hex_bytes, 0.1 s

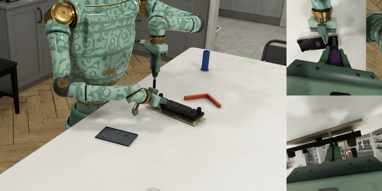R 129 801 1671, 67 43 61, -67 -1 74, 3. L 83 650 1695, 0 100 0, -53 0 85, 30. Base. Camera 851, 2 42 91, 100 -5 0

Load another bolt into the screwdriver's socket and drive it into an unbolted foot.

7FA8037F5800800800FF47FA7DB72F800800800FF3800800800
